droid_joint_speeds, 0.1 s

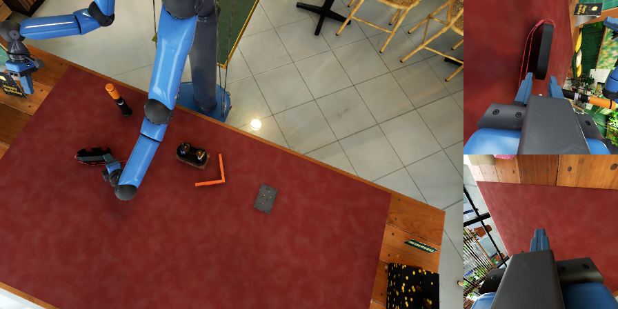R joints 3 17 93 25 -82 48, 633 -154 169, 46 39 -80, -60 -53 -60, 0. L joints 25 32 38 52 -97 -50, 548 243 61, 4 -85 -52, -34 -50 80, 34. Torso joints 707. Base. Camera 392 765 1154, -24 -20 -95, -78 62 7

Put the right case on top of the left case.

[0.00, 0.00, -0.01, 0.00, 0.00, 0.00, 1.00, -0.14, 0.01, -0.17, 0.04, 0.20, -0.05, 0.64, 0.000, 0.000, 0.000, 0.00]
